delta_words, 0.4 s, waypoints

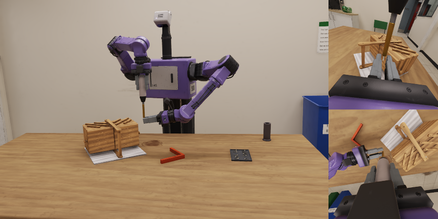R -119 216 1523, 0 100 0, -99 0 15, 36. L -110 387 1522, -98 15 14, 14 0 99, 14. Base. Camera 1324, -1 21 98, 100 4 0

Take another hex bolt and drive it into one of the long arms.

R left 117 up 15 away 69 close 34 L right 148 down 34 near 40 tipnear 4 cw 1 tipright 23 B500500500
